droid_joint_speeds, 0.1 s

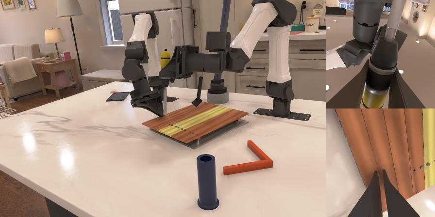R joints 29 19 102 43 73 46, 358 -48 55, 11 38 -92, 24 89 40, 8. L joints 20 3 130 -51 29 0, 398 17 221, 15 -99 6, 98 15 12, 31. Camera 1110 585 411, -73 -60 -32, -61 79 -10

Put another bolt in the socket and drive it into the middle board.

[0.00, 0.00, 0.00, 0.00, 0.00, 0.00, 0.90, 0.00, 0.00, -0.04, 0.31, 0.00, 0.02, 0.65]
